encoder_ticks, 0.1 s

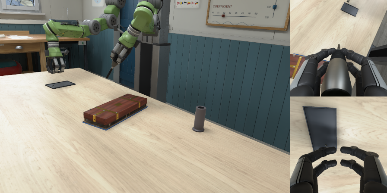R joints -18 30 35 31 45 -110 -45, 624 17 85, 4 17 -98, -16 97 17, 8, tips 18 -12 130, 18 12 131, -18 12 131, -18 -12 131. L joints 45 2 87 16 101 -157 67, 470 412 223, 19 -51 -84, -86 -50 10, 11, tips 19 13 145, 18 -14 145, -18 -12 144, -18 12 144. Torso joints 698. Base. Camera 1109 1362 423, -62 -72 -32, -76 64 5
1847,2389,2442,2405,2556,793,1532,8,18,-12,130,18,12,131,-18,12,131,-18,-12,131,2560,2074,3037,2235,3198,260,2807,11,19,13,145,18,-14,145,-18,-12,144,-18,12,144,698,0,0,2048

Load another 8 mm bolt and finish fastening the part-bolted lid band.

1837,2432,2347,2423,2457,861,1306,8,18,-12,130,18,11,131,-18,11,131,-18,-12,131,2599,2152,2972,2234,3151,246,2761,0,16,-4,136,27,12,131,-9,10,132,-10,-12,130,698,0,0,2048
